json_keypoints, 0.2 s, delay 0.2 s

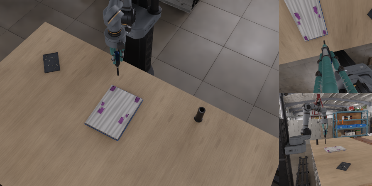R 427 217 270, 0 0 -100, 50 -87 0, 31. Base. Camera 1207 813 1475, -46 -27 -84, -52 85 2
{"arm": {"points": [426.1, 217.0, 389.8, 414.0, 239.2, 269.8, 439.1, 195.3, 269.8]}, "base": [0.0, 0.0, 0.000]}

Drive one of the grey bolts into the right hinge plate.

{"arm": {"points": [448.1, 120.7, 380.8, 445.7, 135.1, 260.8, 450.3, 105.6, 260.8]}, "base": [0.0, 0.1, 0.000]}
